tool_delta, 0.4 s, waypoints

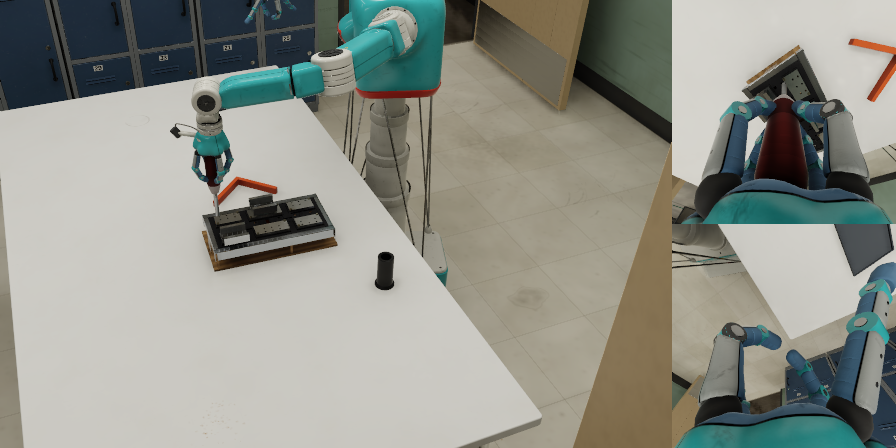R -208 980 2386, 0 100 0, -62 0 79, 13, tips 0 -13 111, 94 0 110, 0 13 111, -92 0 112. L -289 1019 1513, -2 100 -1, -53 -1 85, 26, tips 0 20 122, 19 0 122, 0 -19 122, -18 0 122. Base. Camera 1233, 0 61 79, 100 -1 0

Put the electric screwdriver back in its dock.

R500500500500500500501t500499500i503500497m500501500r497500497 L491508497500500500485t501472483i460498464m505539467r532497477 B500500500
